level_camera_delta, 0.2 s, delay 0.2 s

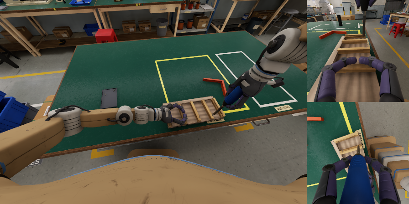R 318 364 237, 0 100 1, -18 1 -98, 24, tips 0 -20 146, 0 21 146. L 168 480 238, 95 28 17, 18 0 -98, 3, tips 0 10 130, 0 -10 131. Base. Head 0 57. Camera 531, 0 84 54, 100 0 0

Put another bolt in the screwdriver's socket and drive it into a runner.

R500504501500500500485t500527487i500461478 L500500500500500500499t500500500i500500500
